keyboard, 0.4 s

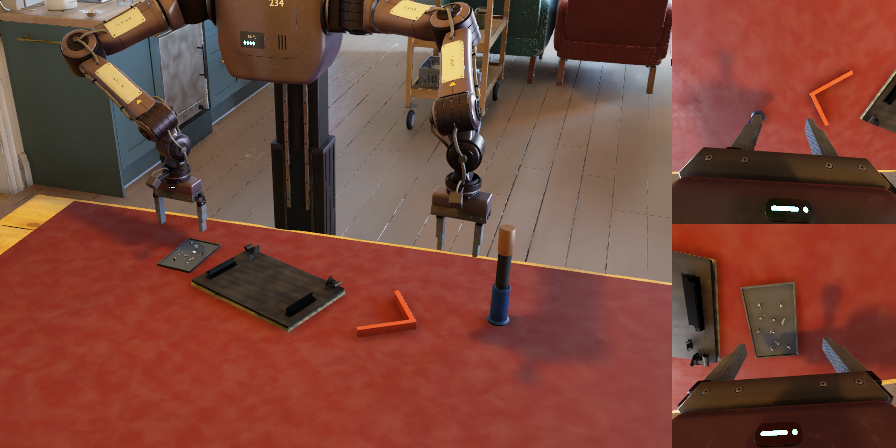R -394 920 1786, 0 100 0, -92 0 40, 110. L 243 786 1411, -1 100 1, -92 -1 38, 62. Base. Camera 1007, 0 46 89, 100 1 0

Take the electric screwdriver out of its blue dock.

L> d68 r28 w4 q4
